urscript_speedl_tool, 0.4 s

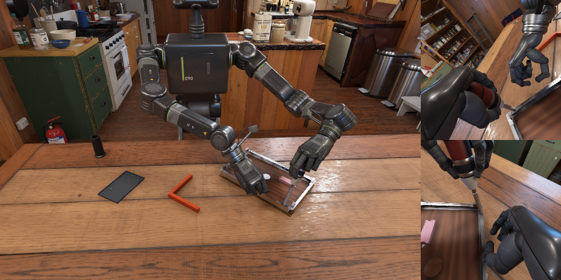R 174 600 624, 39 91 17, 41 0 -91, 4, tips 17 33 106, 18 61 108, 7 43 74, -10 40 66, -22 39 60. L 277 508 596, -27 94 -21, 71 34 62, 28, tips 15 -25 124, 23 -67 125, 7 -69 126, -10 -43 56, -22 -42 51. Base. Camera 658, 0 54 84, 100 0 0

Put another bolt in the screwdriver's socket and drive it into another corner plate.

speedl(in_tool([0.000, 0.001, 0.001, 0.00, 0.00, 0.00]), a=5) # right
rq_move(245) # right
set_thumb([0.000, 0.000, 0.000]) # right
set_index([0.000, 0.000, 0.000]) # right
set_middle([0.000, 0.000, 0.000]) # right
set_ring([0.000, 0.000, 0.000]) # right
set_little([0.000, 0.000, 0.000]) # right
speedl(in_tool([0.002, -0.011, -0.050, 0.04, 0.01, 0.00]), a=5) # left
rq_move(221) # left
set_thumb([0.000, 0.000, 0.000]) # left
set_index([0.000, 0.000, 0.000]) # left
set_middle([0.000, 0.000, 0.000]) # left
set_ring([0.000, 0.000, 0.000]) # left
set_little([0.000, 0.000, 0.000]) # left
set_base([0.000, 0.000, 0.000])
